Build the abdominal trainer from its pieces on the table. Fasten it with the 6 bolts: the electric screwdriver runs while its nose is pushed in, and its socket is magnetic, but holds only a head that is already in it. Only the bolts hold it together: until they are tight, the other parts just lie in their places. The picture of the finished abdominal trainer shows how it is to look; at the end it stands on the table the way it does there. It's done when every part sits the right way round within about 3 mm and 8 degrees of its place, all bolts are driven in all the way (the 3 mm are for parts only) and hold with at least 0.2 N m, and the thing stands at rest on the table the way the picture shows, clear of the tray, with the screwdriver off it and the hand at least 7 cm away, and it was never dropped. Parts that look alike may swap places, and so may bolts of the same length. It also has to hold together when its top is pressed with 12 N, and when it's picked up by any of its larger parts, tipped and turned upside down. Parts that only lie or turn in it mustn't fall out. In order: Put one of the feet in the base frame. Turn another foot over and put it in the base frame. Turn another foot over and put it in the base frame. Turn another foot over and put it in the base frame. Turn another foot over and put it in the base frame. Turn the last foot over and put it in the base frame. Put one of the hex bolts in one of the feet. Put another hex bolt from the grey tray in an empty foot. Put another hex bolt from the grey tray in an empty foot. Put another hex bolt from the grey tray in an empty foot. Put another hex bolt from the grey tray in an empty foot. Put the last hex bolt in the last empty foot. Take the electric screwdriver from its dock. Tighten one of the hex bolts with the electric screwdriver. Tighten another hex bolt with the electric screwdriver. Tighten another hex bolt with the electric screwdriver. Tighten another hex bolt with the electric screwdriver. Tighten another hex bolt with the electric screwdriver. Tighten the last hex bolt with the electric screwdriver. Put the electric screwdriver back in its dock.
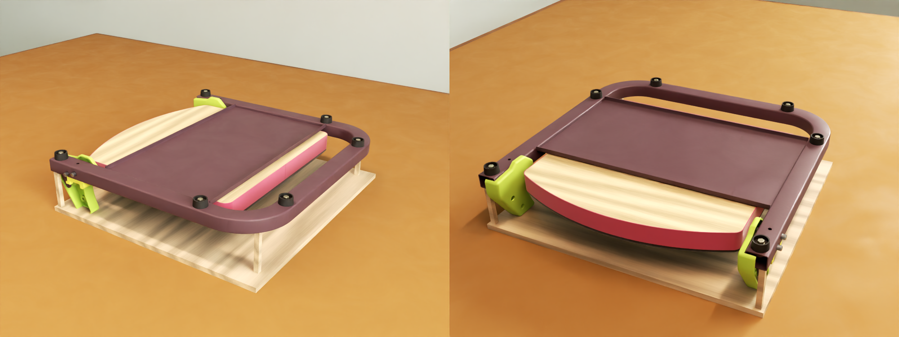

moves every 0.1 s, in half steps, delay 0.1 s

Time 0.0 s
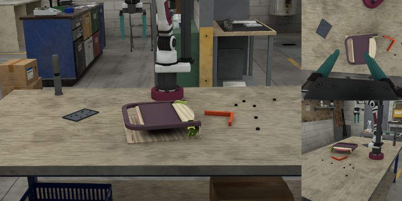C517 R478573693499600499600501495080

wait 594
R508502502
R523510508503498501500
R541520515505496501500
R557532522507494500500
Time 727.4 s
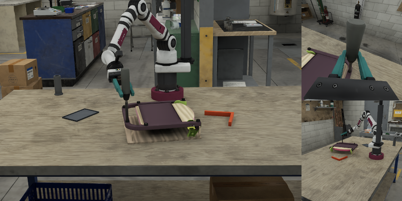C517 R475617631535542416407501462034

hold
hold
hold
hold
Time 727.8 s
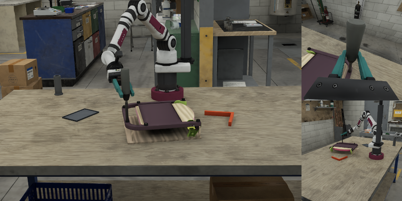C517 R475617631535542416407501462034

hold
hold
hold
hold
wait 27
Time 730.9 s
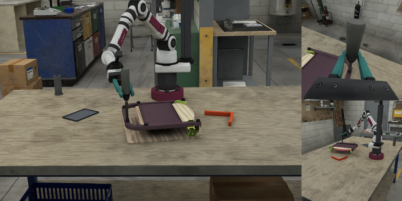C517 R475617631535542416407501462034

hold
hold
hold
hold
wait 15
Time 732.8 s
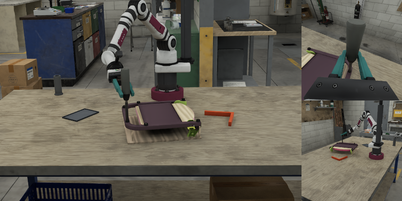C517 R475617631535542416407501462034

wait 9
R502504499
R500498500
R501490502
R501482502
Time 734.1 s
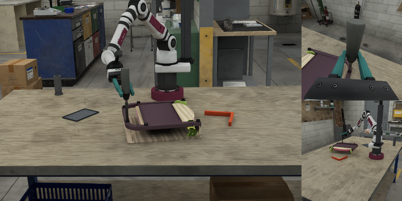C517 R475616631535542416407501462034

R500478507500498500500
R496482521500494500500
R494488538499490498500
R492490558499484498500
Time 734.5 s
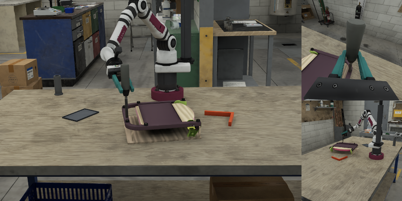C517 R474613634537542417408501460034

R492490574500480500500
R490492587502476499500
R491494591502474499500
R492496590500474500500
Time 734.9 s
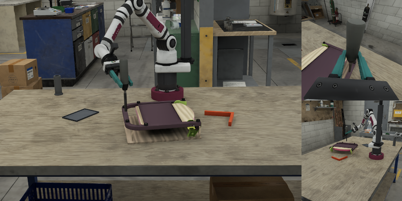C517 R473611650548542423415501448034

R494498585500476500500
R493498576501478497500
R494496566501480497500
R495496556500482500500
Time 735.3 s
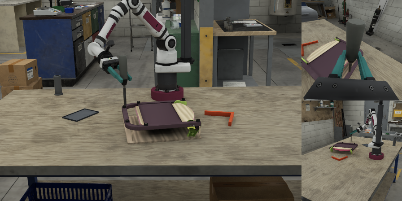C517 R472611667560542431424502435034

R498498548500486500500
R497500539500490500500
R499500526500492500500
hold
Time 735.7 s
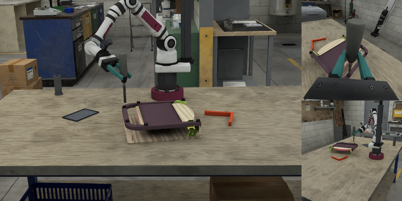C517 R471611676565542437430501429034

R499500503
hold
hold
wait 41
R498502501
